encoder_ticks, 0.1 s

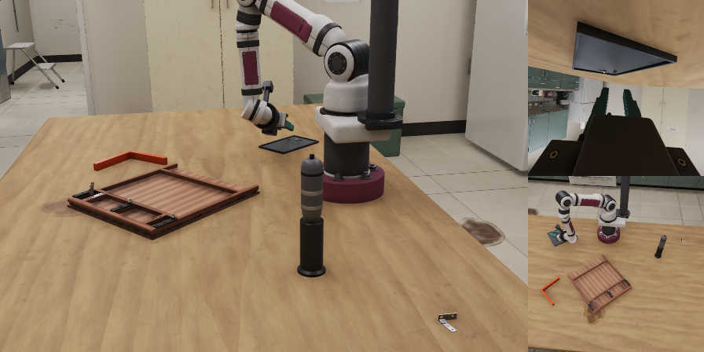R joints 49 57 128 -134 81 -18, 69 -401 810, -45 -79 -40, 87 -50 0, 24. Camera 360 1285 1254, -13 -94 -33, -99 14 -2
2611,2695,3500,518,2966,1845,24

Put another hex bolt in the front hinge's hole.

2643,2732,3490,462,2979,1860,24
